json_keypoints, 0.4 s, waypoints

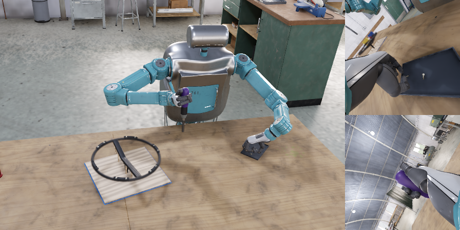R 592 -187 380, 47 78 42, 84 -53 5, 0, tips 67 95 78, 21 30 75, 5 28 63. L 582 139 13, -1 -4 -100, 34 94 -5, 3, tips 18 -33 106, 18 -60 108, 6 -43 74. Base. Camera 1851 -662 1093, -82 24 -52, 25 97 5
{"right": {"points": [535.9, -280.4, 329.2, 583.6, -181.8, 379.1, 600.5, -192.4, 380.0], "thumb": [66.8, 95.2, 78.1], "index": [21.1, 30.5, 75.3], "middle": [5.0, 27.6, 62.7]}, "left": {"points": [583.4, 144.8, 132.6, 585.7, 150.4, 12.2, 577.8, 128.5, 13.3], "thumb": [17.8, -33.3, 106.3], "index": [18.3, -60.2, 107.9], "middle": [6.1, -43.2, 74.1]}, "base": [0.0, 0.0, 0.000]}

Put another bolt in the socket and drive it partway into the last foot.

{"right": {"points": [535.9, -280.7, 330.4, 583.4, -181.6, 379.7, 600.3, -192.2, 380.6], "thumb": [64.3, 94.7, 79.6], "index": [21.7, 30.8, 65.7], "middle": [5.7, 32.8, 57.2]}, "left": {"points": [581.1, 146.3, 119.2, 583.4, 151.9, -1.2, 575.5, 129.8, -0.1], "thumb": [18.3, -33.9, 107.2], "index": [18.3, -59.8, 107.7], "middle": [6.0, -43.3, 74.3]}, "base": [-0.1, -0.6, 0.000]}
